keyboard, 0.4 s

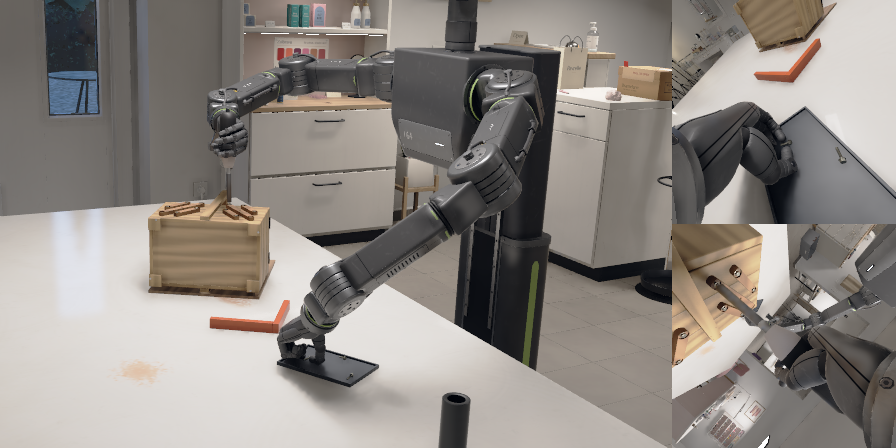R -233 330 1786, -40 20 -89, 91 17 -38, 0, tips 13 39 102, 17 47 104, 5 28 97, -11 39 103, -24 40 91. L -25 621 1390, 14 97 18, 80 0 -61, 3, tips 15 -28 90, 15 -51 92, 5 -36 62, -8 -33 55, -18 -33 50. Base. Camera 622, 1 26 97, 100 -4 0

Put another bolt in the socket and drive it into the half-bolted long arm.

L> f1 x3 thumb 1 -6 -3 index 2 6 -2 middle 0 0 -3 ring 0 0 -3 little 1 0 -2
